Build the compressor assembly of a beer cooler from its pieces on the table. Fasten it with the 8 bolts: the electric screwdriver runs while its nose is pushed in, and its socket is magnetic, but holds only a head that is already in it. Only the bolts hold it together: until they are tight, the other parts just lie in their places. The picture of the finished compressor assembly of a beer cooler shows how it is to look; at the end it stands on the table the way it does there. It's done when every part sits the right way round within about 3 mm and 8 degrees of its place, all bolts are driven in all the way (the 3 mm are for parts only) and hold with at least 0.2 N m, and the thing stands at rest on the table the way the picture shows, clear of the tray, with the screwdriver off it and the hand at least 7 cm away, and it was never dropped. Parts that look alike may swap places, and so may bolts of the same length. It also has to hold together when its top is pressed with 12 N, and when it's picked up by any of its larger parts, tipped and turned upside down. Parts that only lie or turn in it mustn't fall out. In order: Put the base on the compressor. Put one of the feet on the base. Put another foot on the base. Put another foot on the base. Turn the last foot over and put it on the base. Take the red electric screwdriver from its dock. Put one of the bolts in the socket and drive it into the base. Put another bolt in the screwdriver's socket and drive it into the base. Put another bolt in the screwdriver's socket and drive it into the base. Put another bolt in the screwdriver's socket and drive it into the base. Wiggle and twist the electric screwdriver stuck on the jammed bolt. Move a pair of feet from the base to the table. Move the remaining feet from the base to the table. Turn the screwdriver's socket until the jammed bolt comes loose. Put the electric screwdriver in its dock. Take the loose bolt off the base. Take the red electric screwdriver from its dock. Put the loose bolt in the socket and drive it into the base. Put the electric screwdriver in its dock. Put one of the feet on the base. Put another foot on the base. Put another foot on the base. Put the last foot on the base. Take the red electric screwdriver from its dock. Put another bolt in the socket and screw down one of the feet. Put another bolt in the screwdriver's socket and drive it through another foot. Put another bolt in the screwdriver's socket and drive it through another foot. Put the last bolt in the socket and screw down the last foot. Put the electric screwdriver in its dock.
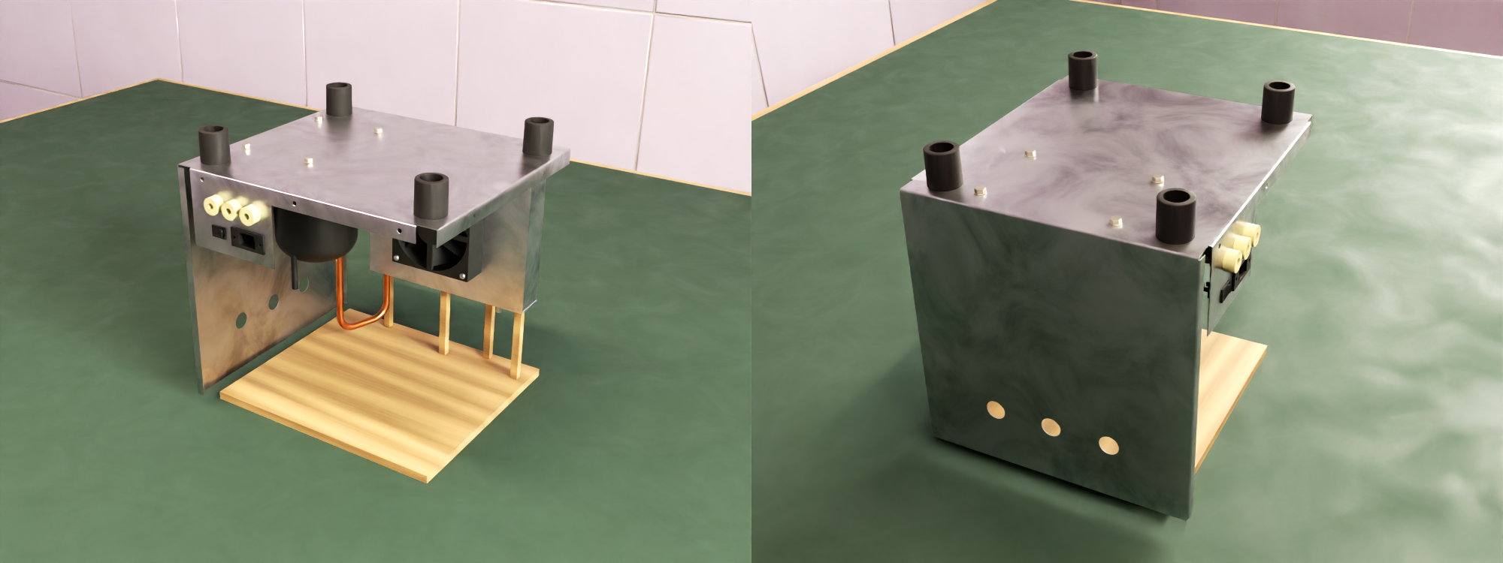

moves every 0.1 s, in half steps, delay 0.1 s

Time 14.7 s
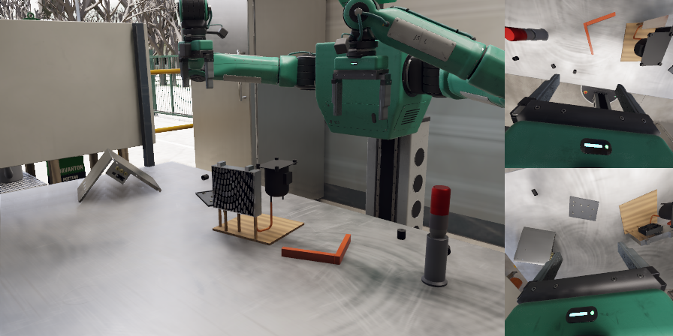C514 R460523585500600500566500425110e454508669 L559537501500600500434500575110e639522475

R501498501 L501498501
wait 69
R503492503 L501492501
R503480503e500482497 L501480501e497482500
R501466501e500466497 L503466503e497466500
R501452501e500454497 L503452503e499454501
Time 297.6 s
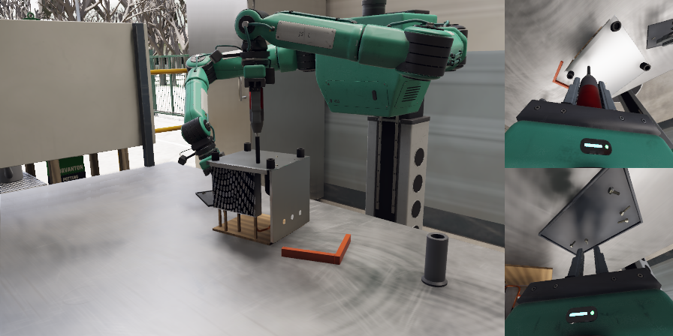C514 R479607595542591495512500599019e454513679 L502540519500600500504500600034e588503488

hold
hold
hold
hold
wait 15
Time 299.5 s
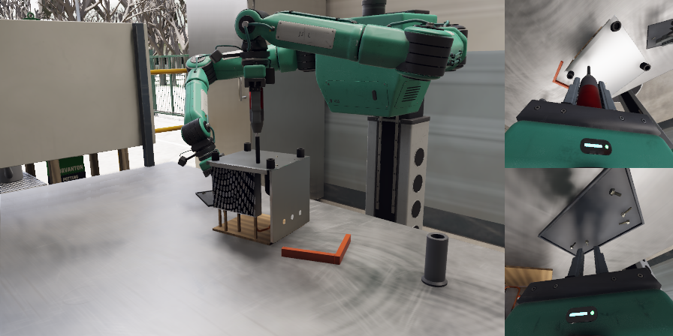C514 R479608595542591495512500599019e454513679 L502540519500600500504500600034e588503488

hold
hold
hold
hold
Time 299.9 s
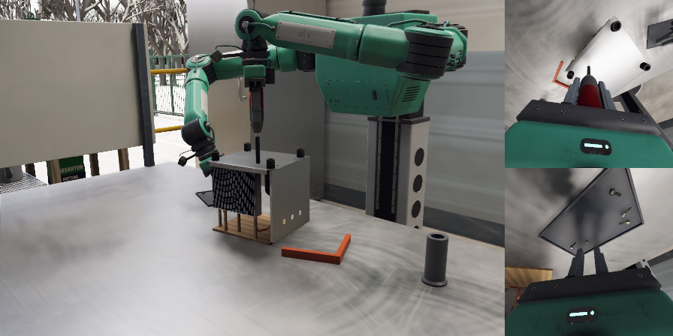C514 R479608595542591495512500599019e454513679 L502540519500600500504500600034e588503488

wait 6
R501498499500500500490
R501500499
R503502500
R503506500
R503510500
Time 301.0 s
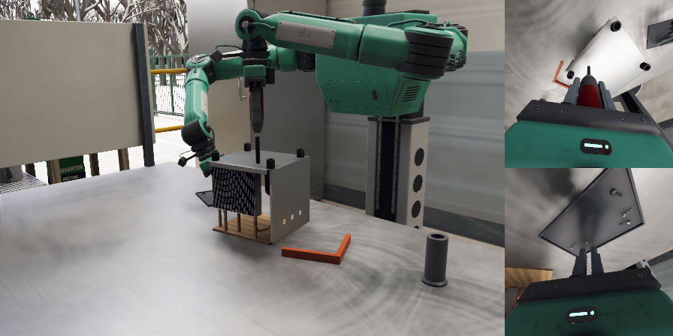C514 R479608594542591495512500599009e455513679 L502540519500600500504500600034e588503488

R501512499500502500500
R501508499
R503504500
hold
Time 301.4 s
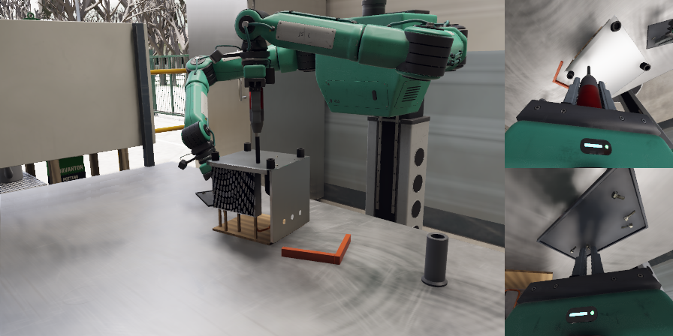C514 R479610594542591494513500599009e455514678 L502540519500600500504500600034e588503488

R503500500500500500491
hold
hold
hold
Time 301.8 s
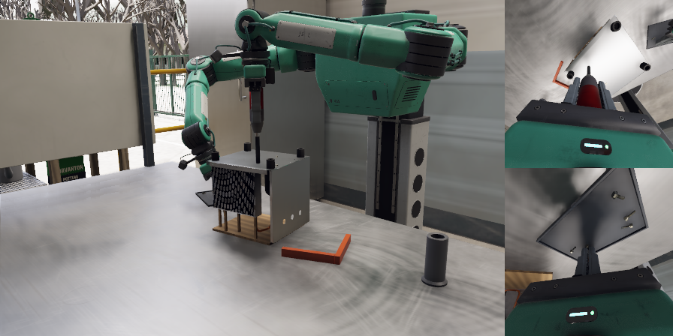C514 R479610594542591494513500599001e455514678 L502540519500600500504500600034e588503488

hold
R501494501
R501488501 L503506500
R503482500 L503504500
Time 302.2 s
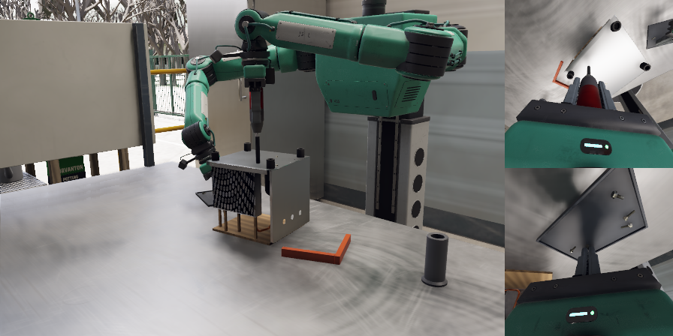C514 R479609594542591494513500599001e455514679 L502540519500600500504500600034e588503488

R501478499 L504502499
R501474499500498500500 L504500499
R501474499497494503500 L503498500
R503478497493490504500 L503494500
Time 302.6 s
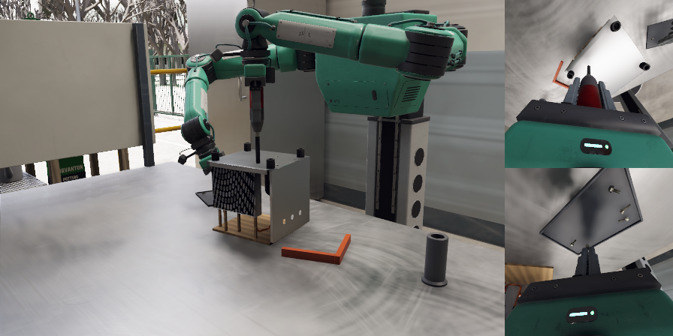C514 R479605594542591494511501599001e454512680 L502540519500600500504500600034e588502487

R502480496490486507500 L503490500
R503478495485480508500e500486506 L503486500
R503476495480476510500 L504478499
R503476495478474512500 L506474500
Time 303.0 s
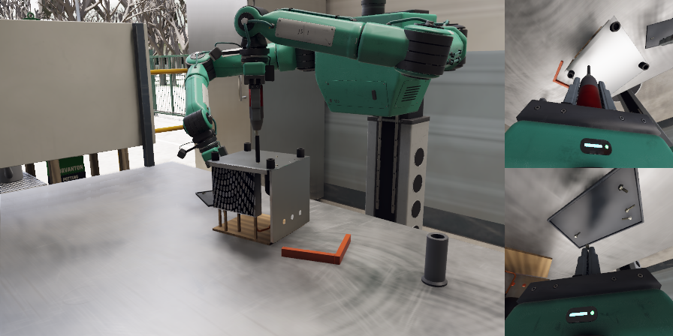C514 R479600593537592490496513599001e455509683 L502537519500600500504500600034e588501487

R504476496478474512500 L504476502
R505474493478472512500 L503476500
R502474493478472512500 L501476501e499476501
R503472492478472512500 L501476507e497468503
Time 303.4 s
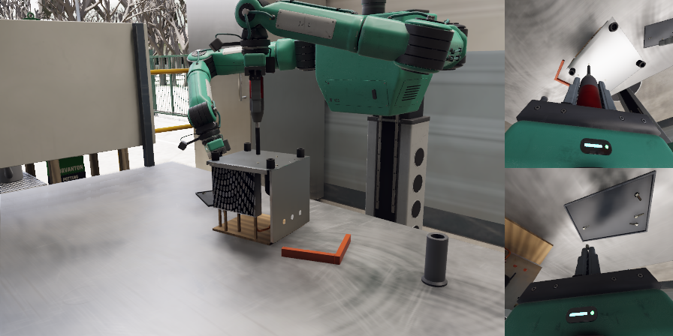C514 R479594591532593481472529591001e455507687 L502532519500600500504500600034e588497488

R503472492478472512500 L501476510
R503474492478472512500 L501480510e493484507
R505472490478472512500e502492514 L498480510
R505472493478472512500 L496484517
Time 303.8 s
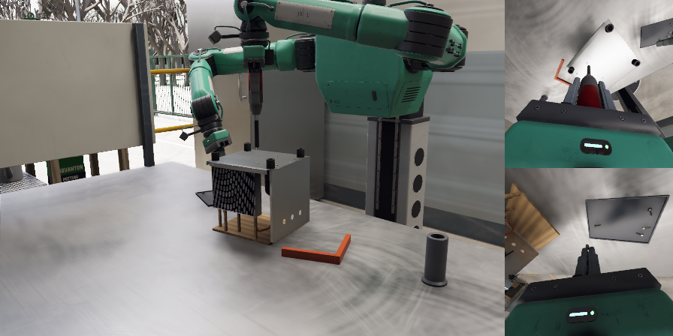C514 R479590590529592473453538580001e456507692 L502529521500600500504500600034e587492488

R503470492478472512500 L496486525
R505474493478472512500 L497492530
R505472493477474510500 L494490529
R506472492475472511500 L494490532
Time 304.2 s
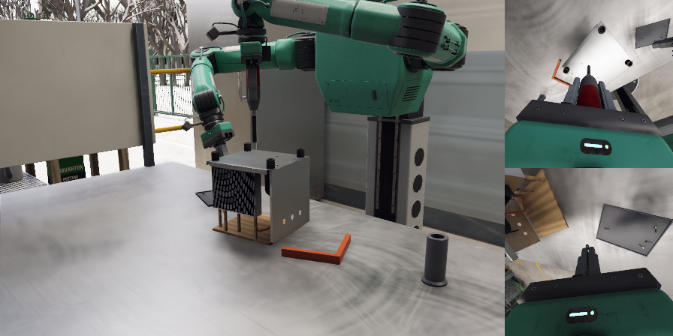C514 R480584588528589464435545561001e457506696 L500527527500600500504500600034e584491491

R506474492478472512500 L492490536
R506474492478472512500 L493490541
R505474493478472512500 L491492543
R506472495478474512500 L489492545
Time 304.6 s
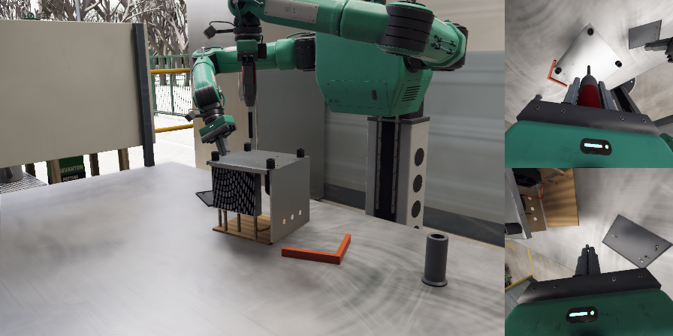C514 R480579587529585455420547537001e458506700 L498526535500600500504500600034e579490494

R507470493478474512500 L489492545
R508472491478472512500 L489492545
R506472489478472512500 L491492543
R506472492478472512500 L491490543e477478523
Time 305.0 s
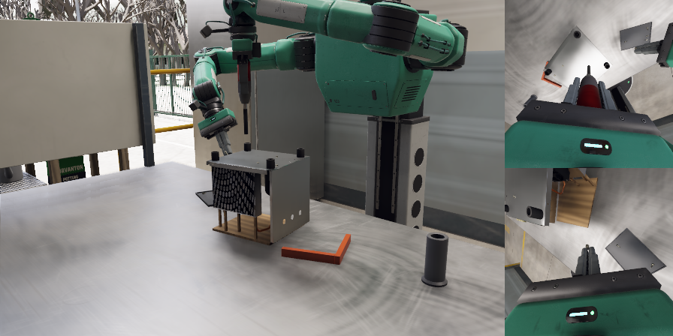C514 R481573585532579448411544512001e460506704 L495525545500600500504500600034e573490499

R507472493478472512500e502500509 L491490543e480464523
R509470495477472513500 L492488545
R507470493478472512500 L492490545
R507472493478472512500 L489490545
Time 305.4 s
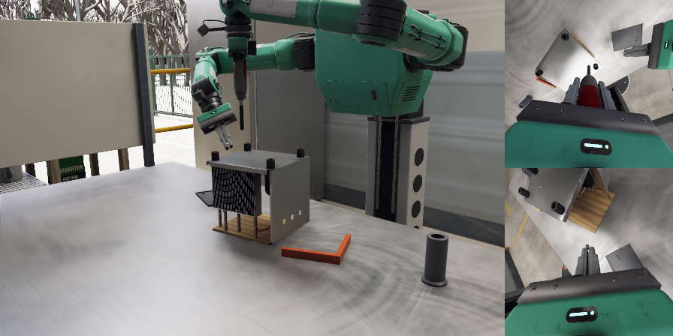C514 R482567583537573443407535486001e460507706 L492523555500600500504500600034e568484504

R507472493477472510500 L489490542
R509472495477472510500 L491492541e477492526
R509472495478472512500 L492494542
R509474492478472512500 L493492541
